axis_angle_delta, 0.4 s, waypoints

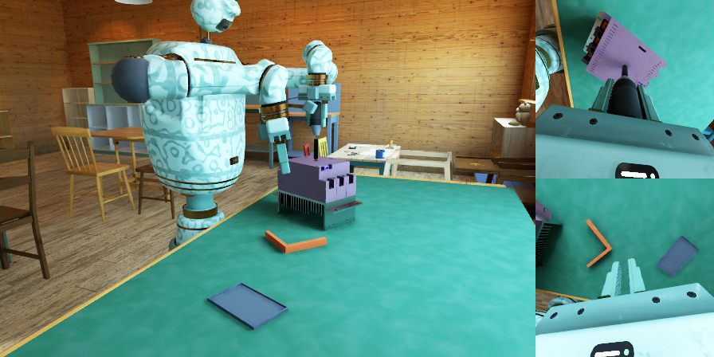R 453 -289 251, 15 7 -99, 43 -90 0, 14. L 413 83 323, 0 1 -100, 100 -8 0, 37. Base. Camera 800 -1144 445, -41 88 -23, 91 41 -1

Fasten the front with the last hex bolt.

right position: 0.0 0.0 0.1; rotation: -0.15 -0.98 -0.09 0.1
left position: -0.1 0.0 -0.6; rotation: 0.04 -1.00 0.06 0.1; gripper: 2.7
base: 0.0 0.0 0.0
